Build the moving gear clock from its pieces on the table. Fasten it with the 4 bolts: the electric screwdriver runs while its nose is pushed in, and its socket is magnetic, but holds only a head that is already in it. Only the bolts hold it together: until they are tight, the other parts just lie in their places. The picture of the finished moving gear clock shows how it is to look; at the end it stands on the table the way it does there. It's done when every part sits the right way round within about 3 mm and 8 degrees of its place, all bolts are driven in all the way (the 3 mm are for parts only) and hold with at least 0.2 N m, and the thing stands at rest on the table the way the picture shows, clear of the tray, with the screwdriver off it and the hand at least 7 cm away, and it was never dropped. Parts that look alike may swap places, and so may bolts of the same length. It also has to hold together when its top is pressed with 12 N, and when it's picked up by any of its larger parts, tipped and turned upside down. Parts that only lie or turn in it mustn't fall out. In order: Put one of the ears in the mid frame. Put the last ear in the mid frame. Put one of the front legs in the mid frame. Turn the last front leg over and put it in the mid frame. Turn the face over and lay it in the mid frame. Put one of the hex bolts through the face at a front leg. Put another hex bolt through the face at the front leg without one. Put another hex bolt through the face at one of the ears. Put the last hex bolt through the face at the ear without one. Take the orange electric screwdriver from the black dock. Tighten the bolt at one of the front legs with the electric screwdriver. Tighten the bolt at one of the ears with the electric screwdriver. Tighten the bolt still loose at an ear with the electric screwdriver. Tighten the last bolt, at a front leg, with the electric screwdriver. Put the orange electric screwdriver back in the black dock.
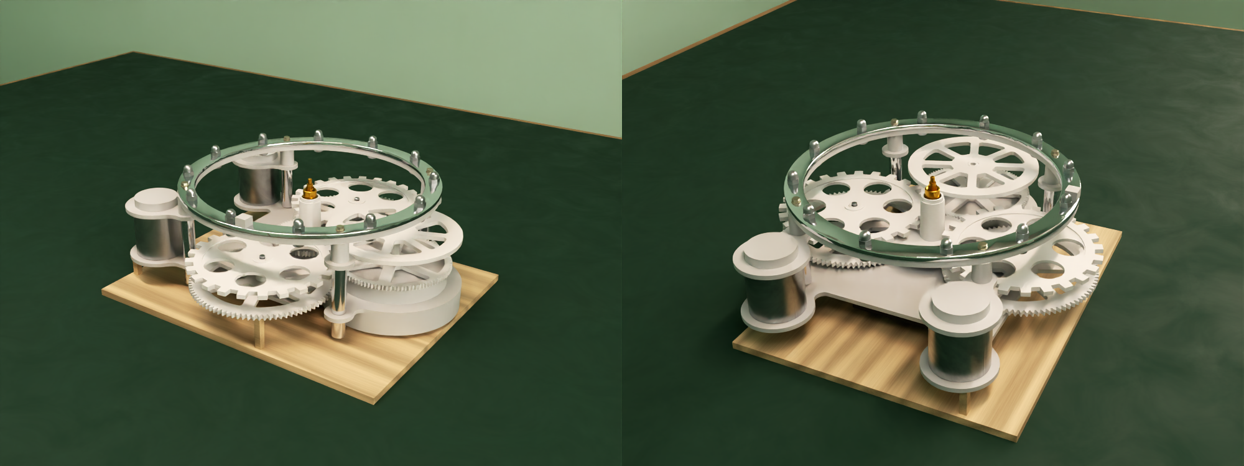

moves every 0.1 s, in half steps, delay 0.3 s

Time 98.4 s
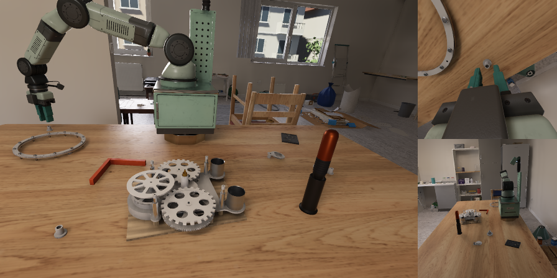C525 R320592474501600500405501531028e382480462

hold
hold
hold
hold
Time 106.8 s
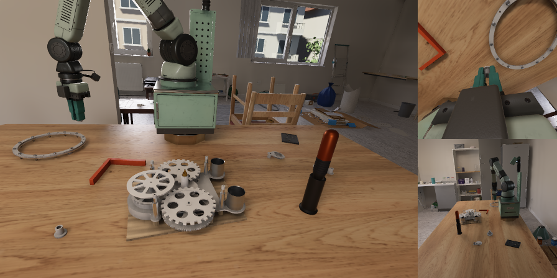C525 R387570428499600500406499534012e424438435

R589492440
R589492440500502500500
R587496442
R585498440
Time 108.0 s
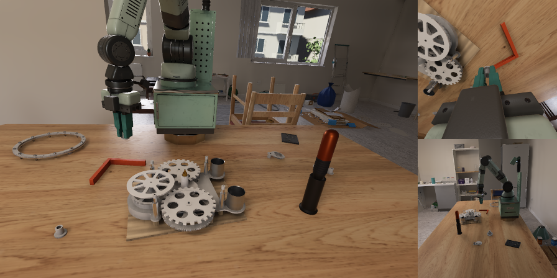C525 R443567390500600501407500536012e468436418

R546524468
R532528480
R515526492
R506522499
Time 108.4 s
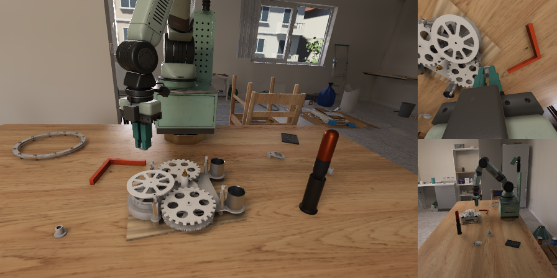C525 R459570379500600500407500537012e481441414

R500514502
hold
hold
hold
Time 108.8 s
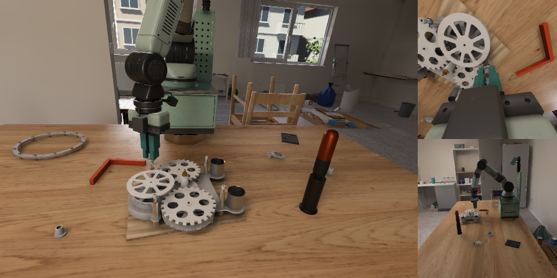C525 R464575376500600500407500537012e483445411

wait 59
R502500500
R502502500
R502504502
R502506502
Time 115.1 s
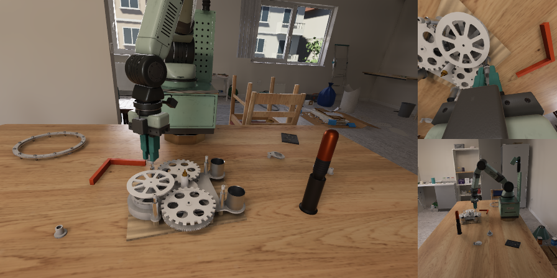C525 R464576376500600500407500537012e483445410

R500504500
hold
hold
hold
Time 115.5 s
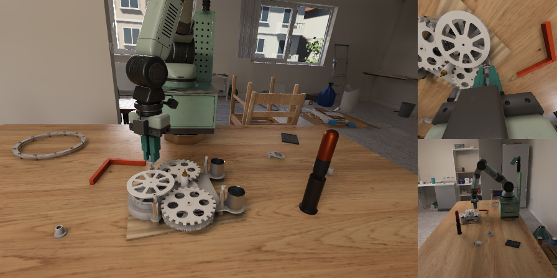C525 R464577377500600500407500537012e483445410

R500502500
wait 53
R500502502
hold
hold
hold
hold
hold
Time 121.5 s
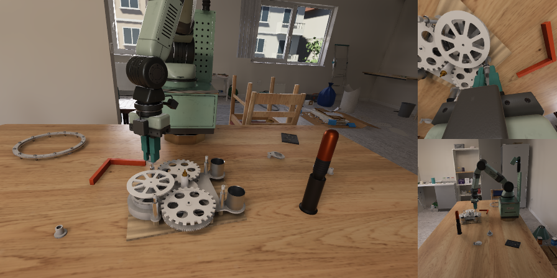C525 R464577377500600500407500537012e483445410

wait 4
R500502502
R500506502
R502510502
R502512500
R500514500
R500514500
R500512500
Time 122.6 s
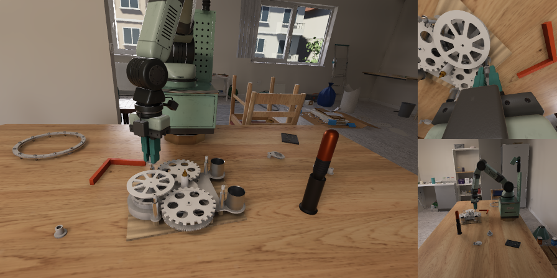C525 R464578377500600499407500537012e482446409

R500512500
hold
hold
R500502500
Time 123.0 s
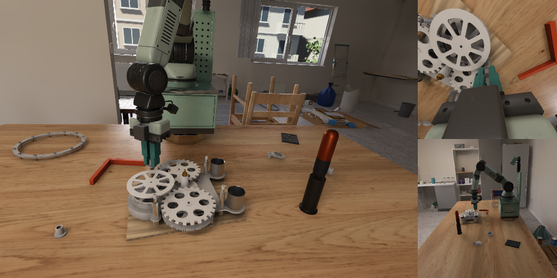C525 R464581377500600500407500537012e481448408

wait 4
R500502500500500500515
R500502500500500500513
hold
hold
hold
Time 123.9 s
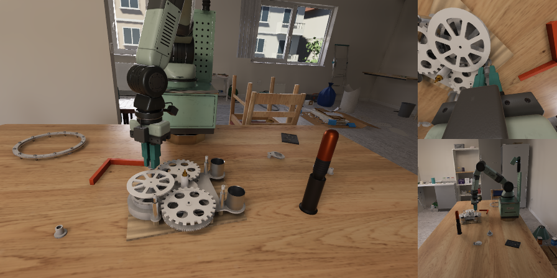C525 R464582377500600500407500537012e481449407

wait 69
R500488500
R498472500500500500505
R493464495500496500500
R488464485500490500500
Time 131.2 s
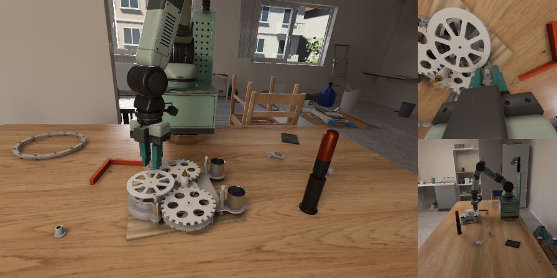C525 R464582377500600500407500537025e481449407

R474470469500484500497
R459478453502478500500
R443488439502474500500
R436498430500472500500
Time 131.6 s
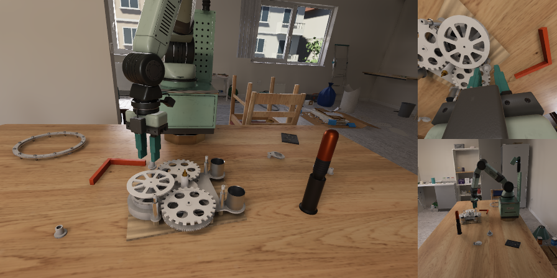C525 R462574375500600500405500532030e482445410

R434506426498474500500
R433510424498474500500
R434516426500474500500
R432524426500472500500
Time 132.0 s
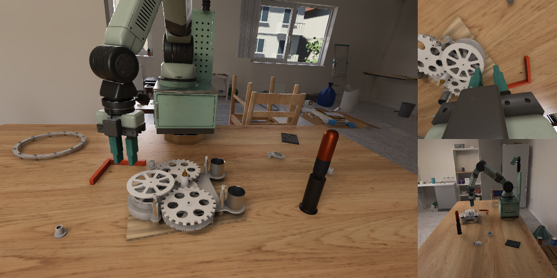C525 R450572361500600500401500513028e475448406

R438534432498474500500e459570461
R440542431498474500500
R454548442498476500500
R460554457498480500500
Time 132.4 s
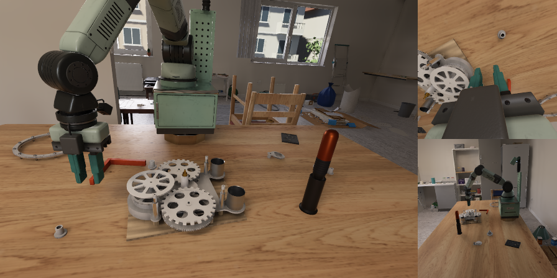C525 R435576345500600501400500493028e465460398

R476554473498486500500
R488552483500490500500
R497542492
R500532498
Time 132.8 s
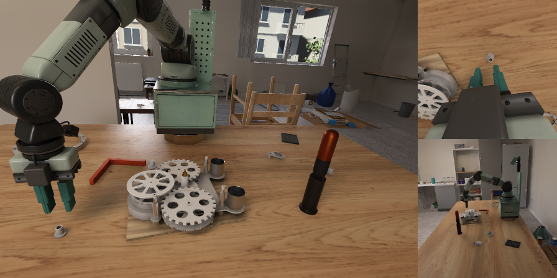C525 R426587334501600500403501477028e456476391

R500516500498500500500
hold
hold
hold
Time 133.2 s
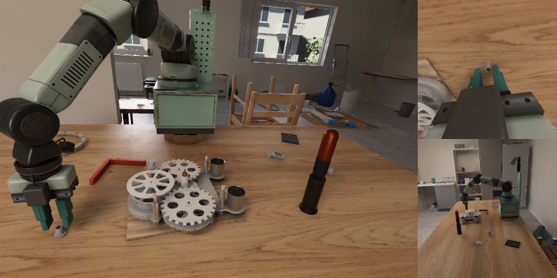C525 R425595332501600500404501474028e453485389

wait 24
R500508500
R500516500
R498522500
R498518498
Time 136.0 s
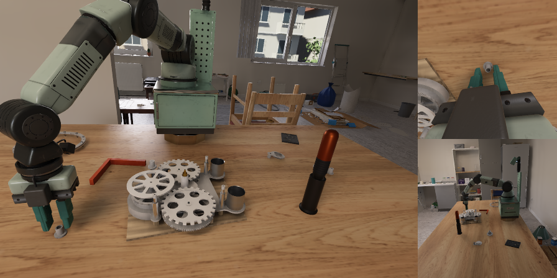C525 R425595332500600500404500474028e453485389

R498512498
R500506500
hold
R500500500500500500472
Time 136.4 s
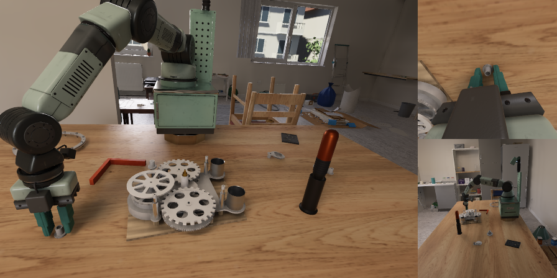C525 R424599332501600500404501474028e453488389

hold
hold
hold
hold
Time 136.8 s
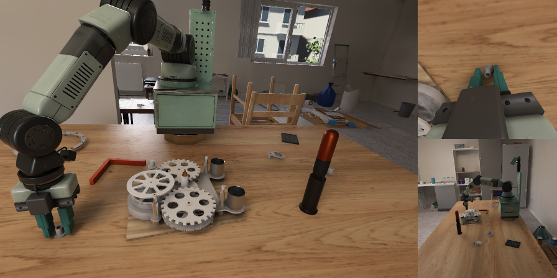C525 R424600332501600500404501474027e453489388

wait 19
R500492500
R500476500
R504456499500498500500
R510436503500496500500
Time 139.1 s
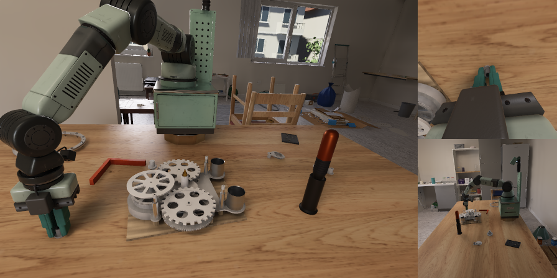C525 R424600332501600500404501474013e453489388

R527426504500492500500
R547420506500490500500
R572424511502486500500
R584438513502486500500
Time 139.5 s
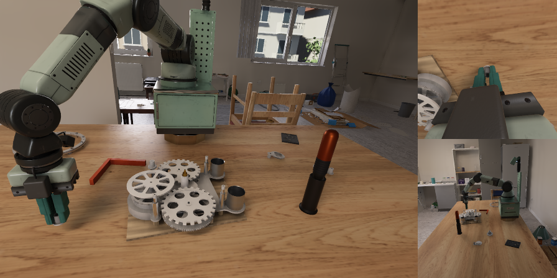C525 R426589333500600499404500472013e454482390

R595450514500484500500
R603460515500484500500e568454523
R603472515500484500500
R605484516500484500500
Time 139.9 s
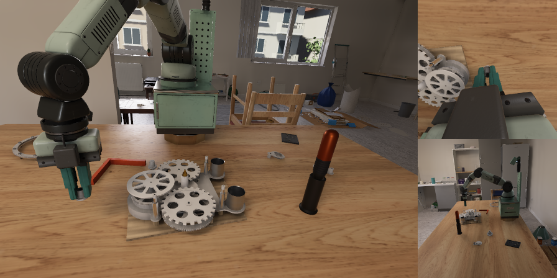C525 R442574335500600500407500462013e463467395

R595496518502484500500
R579506518502486500500
R560514514500488500500
R535524507500490500500
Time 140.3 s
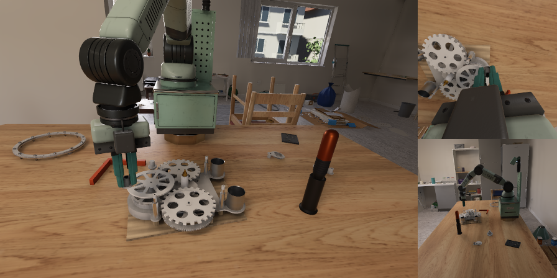C525 R464569338500600499413500451013e476458400

R515528504
R504526503
R500518502
hold
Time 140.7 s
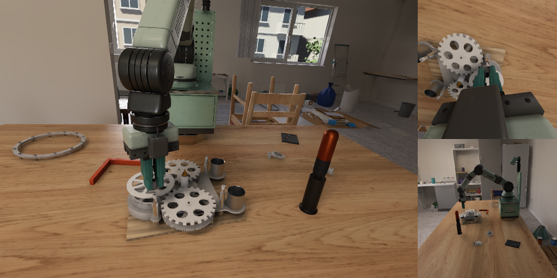C525 R475573341500600500417500444013e483458401

hold
R500500500
hold
hold
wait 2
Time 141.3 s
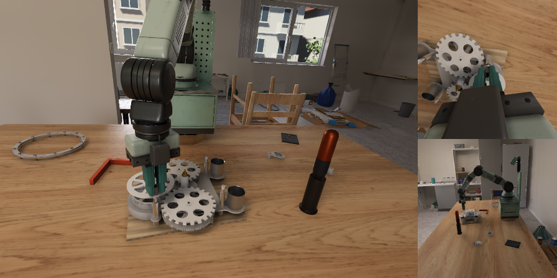C525 R475576341500600500417500444013e483460399

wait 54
R498502498
R496504499
R496504499
hold
hold
hold
hold
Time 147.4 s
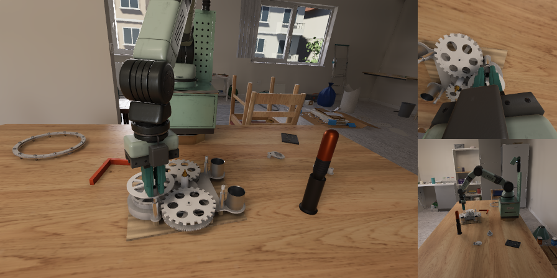C525 R475577341500600500417500444013e483461399

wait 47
R500502500498500500500
R502502500
hold
hold
hold
hold
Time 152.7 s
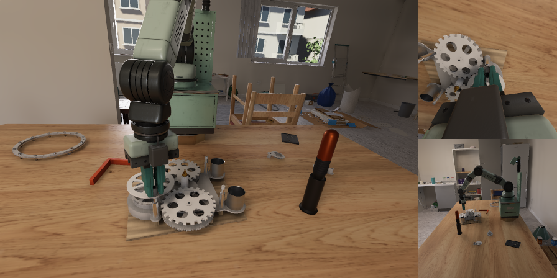C525 R475577341500600499417500444013e483460399

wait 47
R500504500
R500506500
hold
hold
hold
hold
R498506500
R500506502
hold
R502506500
hold
hold
R502508498
